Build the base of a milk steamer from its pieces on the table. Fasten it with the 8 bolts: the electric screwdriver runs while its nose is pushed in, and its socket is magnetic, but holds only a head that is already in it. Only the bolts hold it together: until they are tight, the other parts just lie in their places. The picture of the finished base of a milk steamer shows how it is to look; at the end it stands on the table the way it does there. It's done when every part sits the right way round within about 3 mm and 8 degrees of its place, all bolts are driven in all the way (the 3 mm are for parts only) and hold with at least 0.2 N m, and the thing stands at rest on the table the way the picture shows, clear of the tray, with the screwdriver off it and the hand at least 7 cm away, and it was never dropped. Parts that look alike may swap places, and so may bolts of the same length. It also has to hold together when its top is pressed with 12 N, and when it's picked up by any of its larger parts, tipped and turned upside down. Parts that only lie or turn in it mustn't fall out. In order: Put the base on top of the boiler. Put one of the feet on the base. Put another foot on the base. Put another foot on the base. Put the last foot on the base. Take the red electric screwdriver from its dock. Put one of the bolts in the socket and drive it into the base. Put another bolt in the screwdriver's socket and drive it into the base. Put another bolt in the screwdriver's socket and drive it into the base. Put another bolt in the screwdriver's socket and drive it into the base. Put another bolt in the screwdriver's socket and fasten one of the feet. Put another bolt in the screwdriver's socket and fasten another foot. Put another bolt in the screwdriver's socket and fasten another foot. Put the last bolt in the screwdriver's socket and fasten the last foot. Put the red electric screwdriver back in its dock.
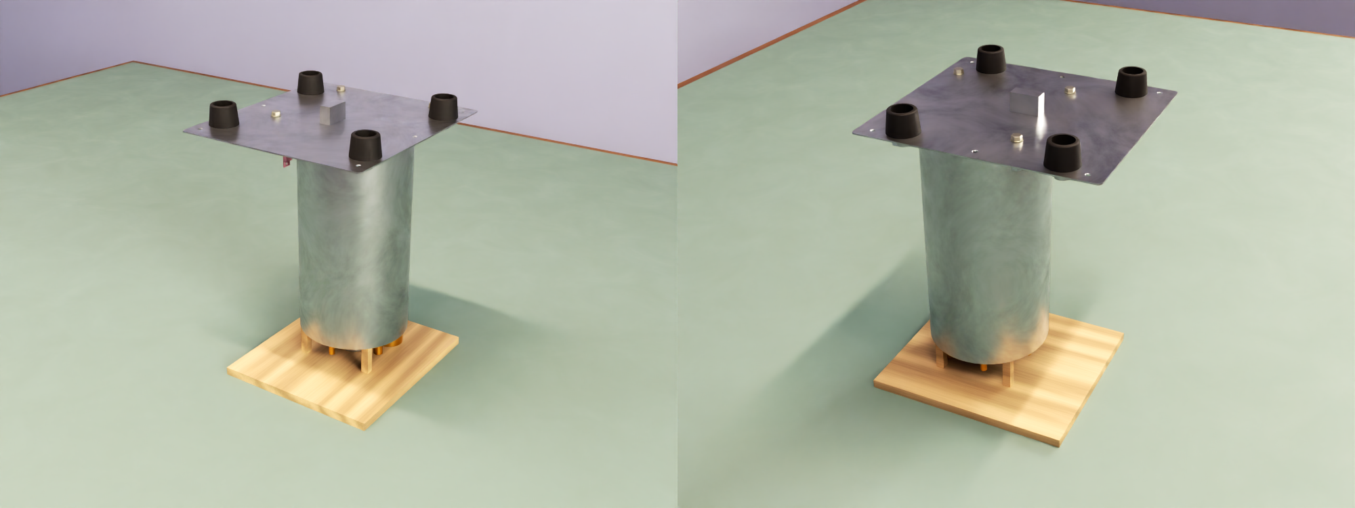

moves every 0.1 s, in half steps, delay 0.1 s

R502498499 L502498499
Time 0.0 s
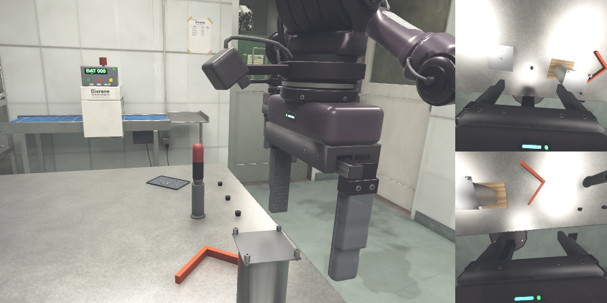C515 R533547414500600500473500596110e588464463 L523542318500600500473500596110e583466274

hold
hold
L504500499
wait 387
B499495500
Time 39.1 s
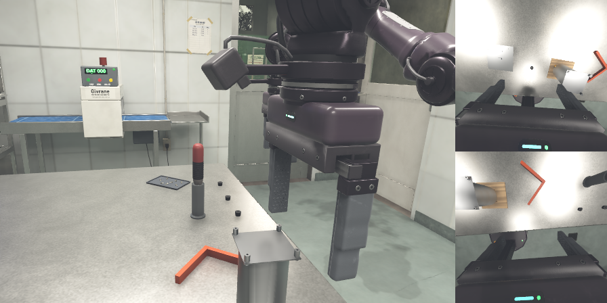C515 R533547414500600500473500596110e588464463 L523542318500600500473500596110e583466274

B498484500
B496471500
B494461500
B493454500
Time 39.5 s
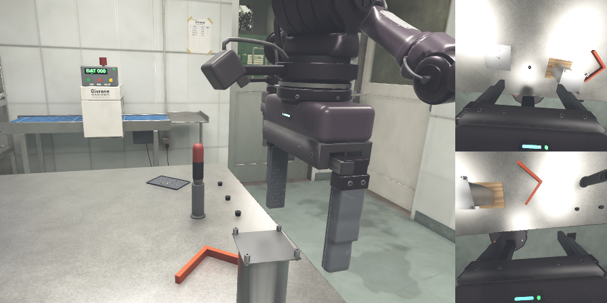C515 R532546419500600500473500596110e587464469 L523542323500600501473499596110e582466280

B493451500
B493453500
B494459500
B495467500
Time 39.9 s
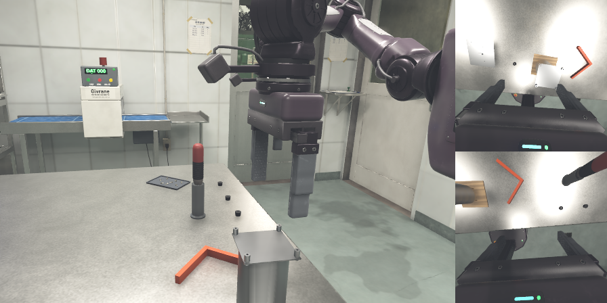C515 R529547443500600499473501596110e585464490 L520541346500600499473500596110e579466301

B497479500
B499492500
hold
hold
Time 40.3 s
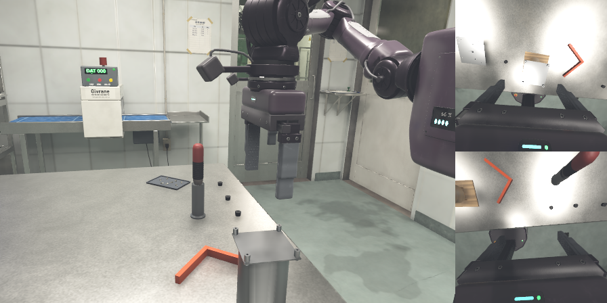C515 R528547453500600499473501596110e583463500 L519542356500600499473501596110e578466310

hold
hold
hold
hold
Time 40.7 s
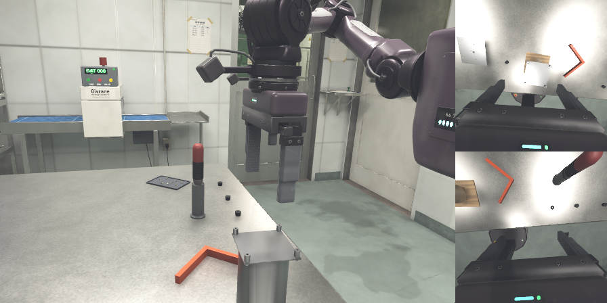C515 R528547451500600500473500596110e583464500 L519542355500600500473500596110e578466311

hold
hold
hold
hold
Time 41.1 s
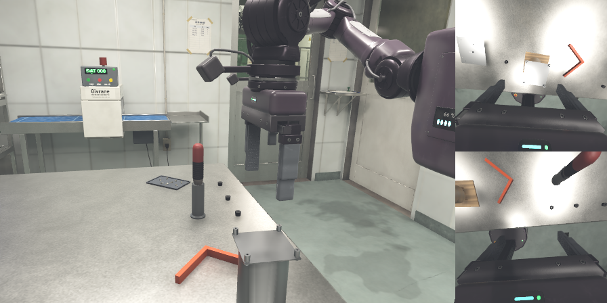C515 R528547451500600500473500596110e583464500 L519542355500600500473500596110e578466311

hold
hold
hold
hold
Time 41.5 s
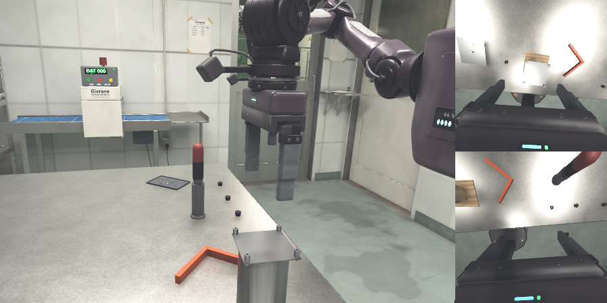C515 R528547452500600500473500596110e583464500 L519542355500600500473500596110e578466311

hold
hold
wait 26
L502500499500500500460
L505506489504506501460e504498493
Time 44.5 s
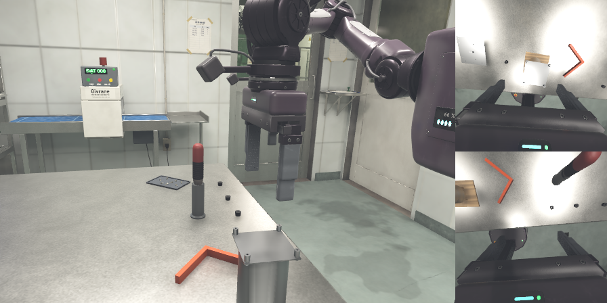C515 R528547451500600500473500596110e583464500 L519542355500600500473500596110e578466311

L510514478508514502460e514494475
L512528460514526501500e524494452
L516544442520536501460
L520552429526544502460e533526417
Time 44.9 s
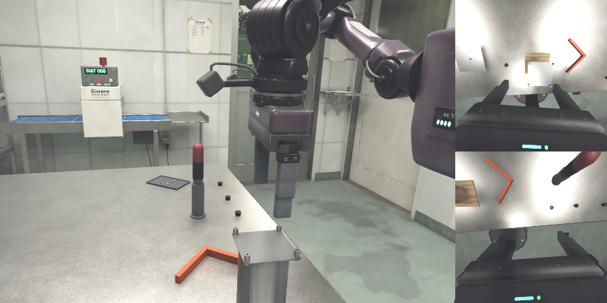C515 R528547452500600500473501596110e583464500 L520546349500600507488493599086e582465304

L521554423528546505460
L521554423525546508462
L519556424524546512500
L517556424523546516500
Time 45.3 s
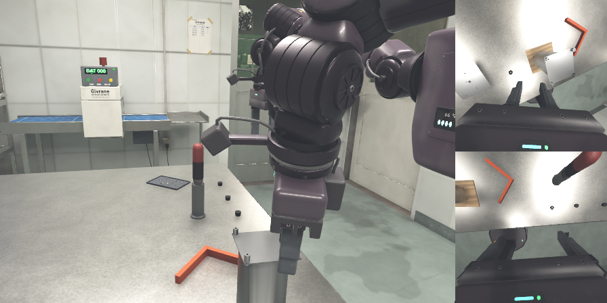C515 R528547451500600500473500596110e583464500 L524559333502596526523474594028e590472286

L518558420522544518500
L518556418519542521500e534548453
L518556418517542525500e533552457
L518554420514540526500e532556463
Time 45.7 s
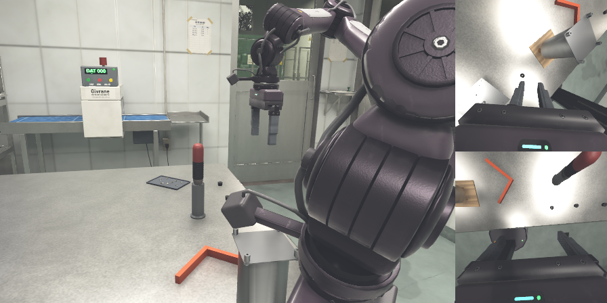C515 R528547451500600500473500596110e583464500 L527572315499591541556466576026e599481274

L518554420514538528500
L516554417511538531500e526546478
L514554417506538532500
L513554421504536534500e513540489
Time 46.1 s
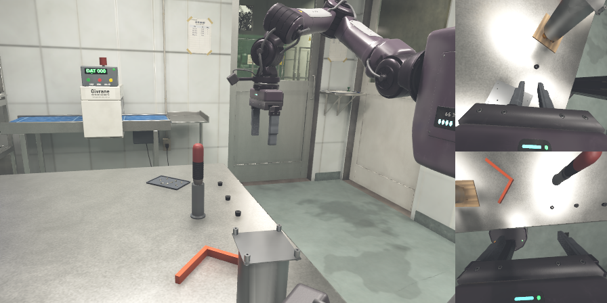C515 R528547451500600500473500596110e583464500 L531584297494586551582475552026e607492267

L511554422502534533500
L510556433501530529500e498542500
L507556446501524523500
L506548467501514515500
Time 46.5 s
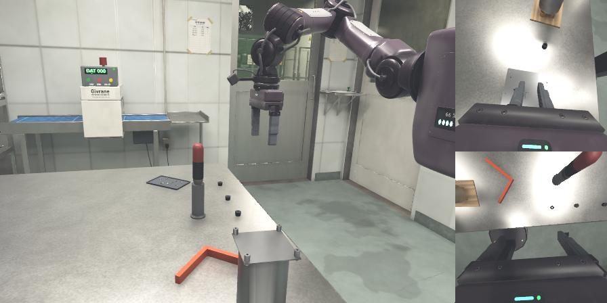C515 R528547451500600500473500596110e583464500 L533597281487583555595495530026e609500265

L503538486
L504526499
L501512502500500502500
hold
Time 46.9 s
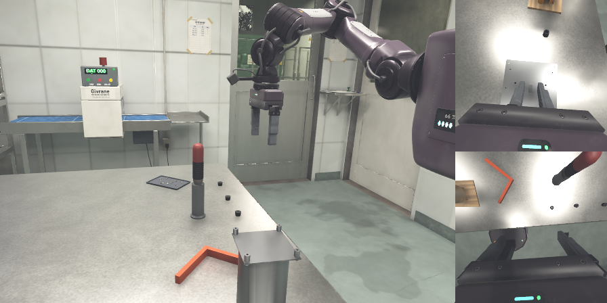C515 R528547451500600500473500596110e584464500 L533605278486582556597499525026e607506266

L502500500
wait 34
L504500501
L504504501
L502510500498500500500
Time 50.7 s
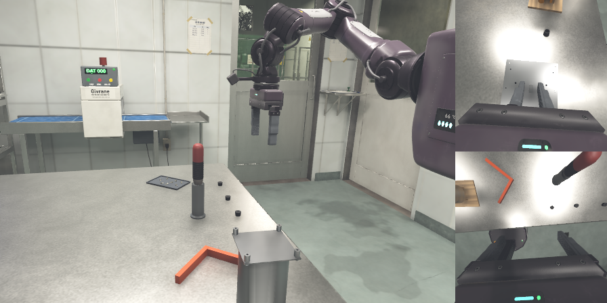C515 R528547451500600500473500596110e584464500 L533605278486582556597500525026e607506266

L502516500
L503518503
L501514502
L502508500
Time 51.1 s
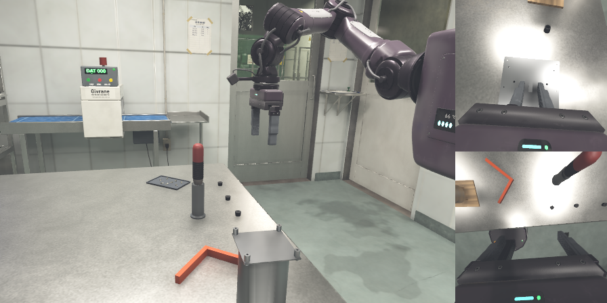C515 R528547451500600500473500596110e584464500 L534609278486582555597499525026e606508266

hold
L502500500
L502500500500500502474
hold
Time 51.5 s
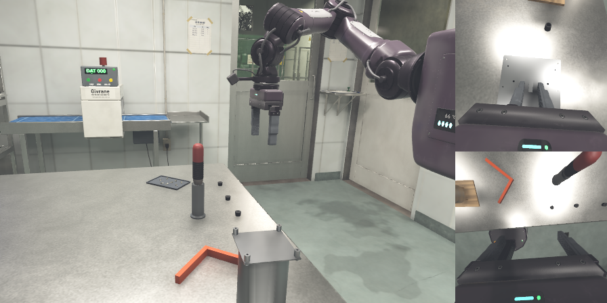C515 R528547451500600500473500596110e584464500 L534610278486582555597499525026e606509266

hold
hold
hold
hold
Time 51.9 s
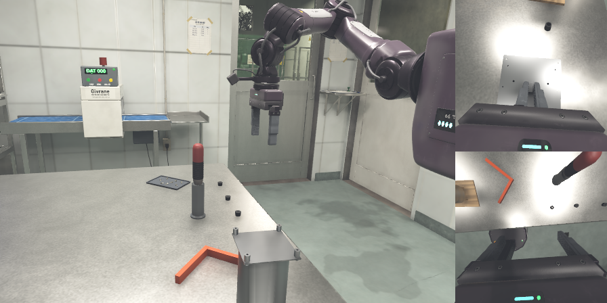C515 R528547451500600500473500596110e584464500 L534610278485582555597500525011e606509266

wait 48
R501500502500500500460 L502496500
R499512506499500504460e500494500 L501490502
R495526513498500510460e510494502 L501480502
R490548522496500516500e520504511 L503464503
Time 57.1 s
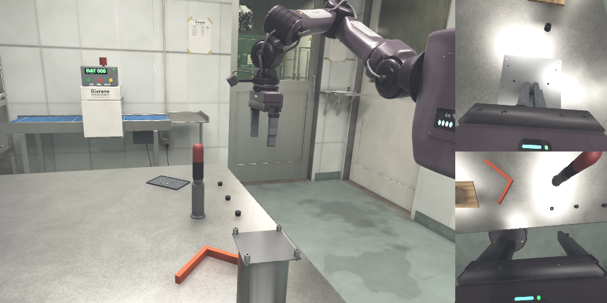C515 R527549452498600499473500596110e584464500 L533609278486582555597500525007e606508266

R486568532493500521500e524532529 L505450505
R480578538491500527460 L500436516
R478584540493500529460e528554536 L494428532
R480586540493500527460 L495420544498502500500
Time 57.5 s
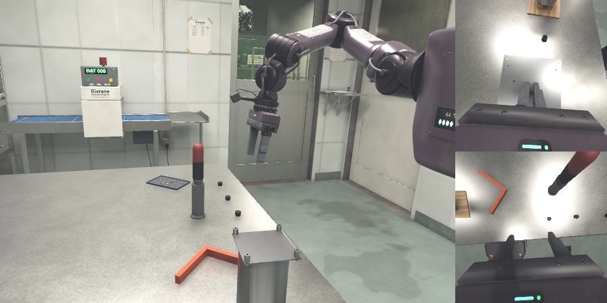C515 R523564458482598494473501596070e590471506 L533598280485582555597500526007e610503264

R480586538493500527500 L498414551499502498500
R480586538493500529500 L499412555499502498500
R482586541493500529500 L496410557498502500500
R482586541493500529500 L492410558498502500500
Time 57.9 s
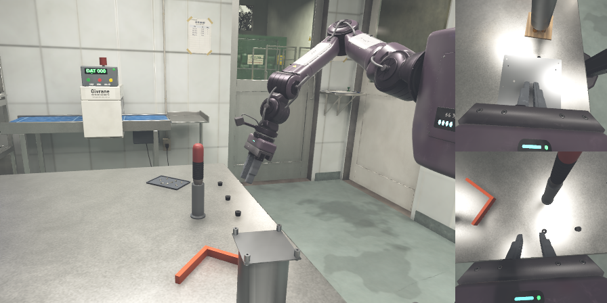C515 R518583467463592489473501596030e595476510 L532579291487583553597500525007e614496263

R482582539493502527500 L490414559498502500500e492464508
R486576534495502521500 L491424564
R490566524496500516500 L489436569498502500500
R495554513498500510500 L488458582
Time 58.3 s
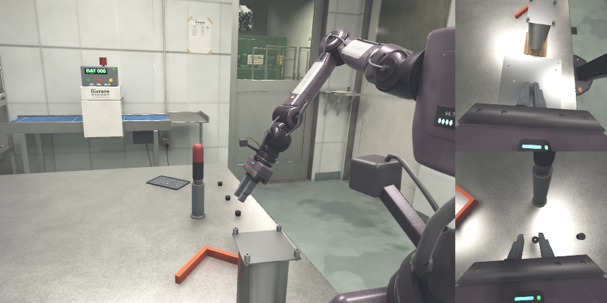C515 R514601474447584485473500596030e592483512 L530562305487584552597500524007e615489264

R499538504 L485476595500504500500
R502520500 L485486603500504500500
R500506498 L482488605498502500500e450490529
L485490603
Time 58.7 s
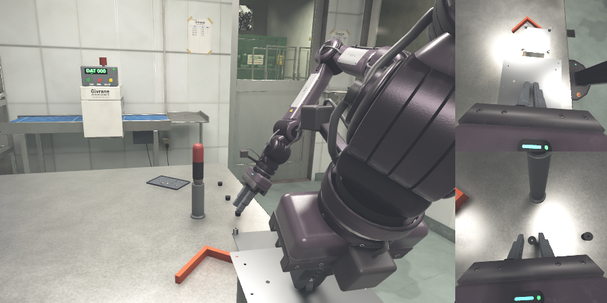C515 R513608475445582485473500596030e590490513 L526557326489585551598500522007e608487267

L485490601498502500500
L487490602
L487490602e446492544
L490492599498502501500
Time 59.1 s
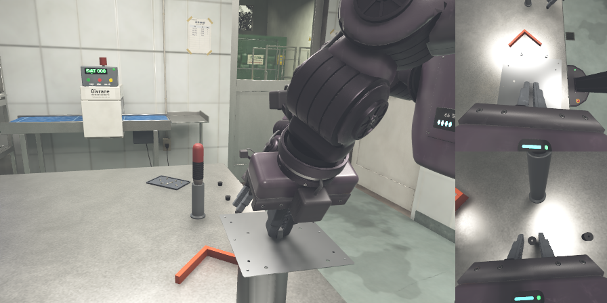C515 R513608475445582485474500596030e590491513 L522555346490586550598500521007e596486275

L490494590498502501500
L493510568
R502498499 L494528542
L498536516
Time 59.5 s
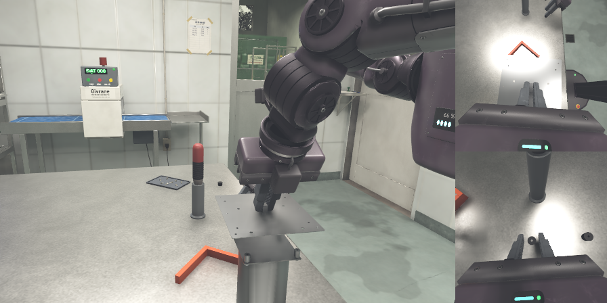C515 R513608476445582484474501596030e590491513 L519557367490587549598500520007e585485285

L502534500
L503522495500500500500
L503510497
hold
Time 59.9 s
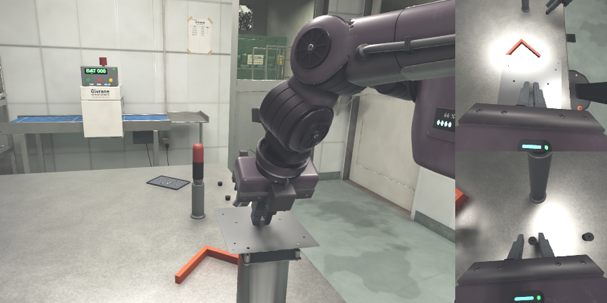C515 R513608475445582484473500596030e590491513 L519563368490587549598500520007e583489286

hold
hold
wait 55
R500500498 L502500499
R500504500500498502500 L503502497
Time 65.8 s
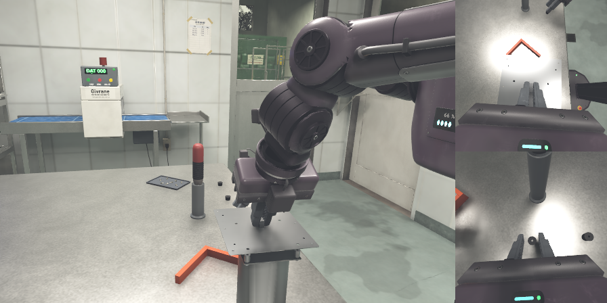C515 R513608475445582484473500596030e590491513 L519563368491587549598500520007e583489286

R500508500 L503502497
R500510498 L503502497
R500510498 L502502499
R500508500 L502502499500500502500
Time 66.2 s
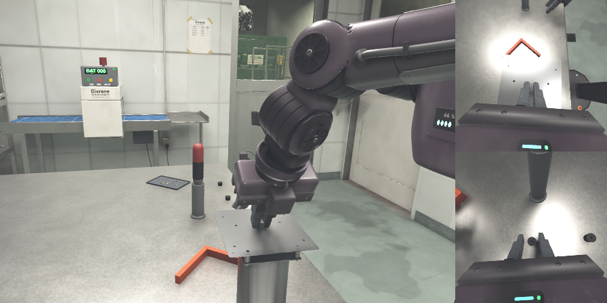C515 R513610475444582484473501596030e589493513 L519564368491587549598500520007e583489286

R502506499 L502502499
R502504499 L503502497
hold
L502500499
